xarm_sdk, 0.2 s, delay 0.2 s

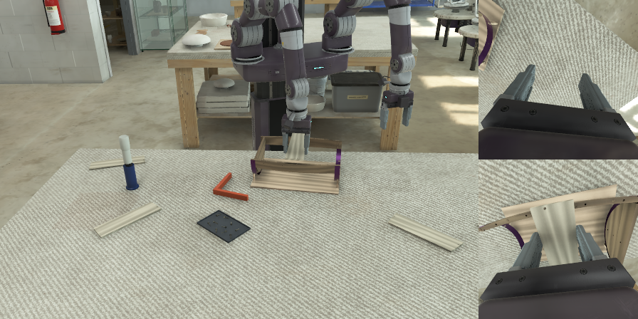R 428 -115 144, -1 0 -100, -44 -90 1, 61. L 413 265 182, 0 0 -100, 0 100 0, 78. Base. Camera 1742 -591 841, -87 18 -46, 23 97 -4
right.set_servo_cartesian([427.6, -115.5, 143.8, 179.7, 0.6, -26.2])
right.set_gripper_position(548)
left.set_servo_cartesian([412.6, 264.7, 182.3, -180.0, -0.3, 180.0])
left.set_gripper_position(702)
base.move(0.0, 0.0, 0.0)

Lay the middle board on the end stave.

right.set_servo_cartesian([425.7, -114.5, 141.1, 179.7, 0.6, -26.2])
right.set_gripper_position(460)
left.set_servo_cartesian([412.9, 264.8, 182.1, -180.0, -0.3, 180.0])
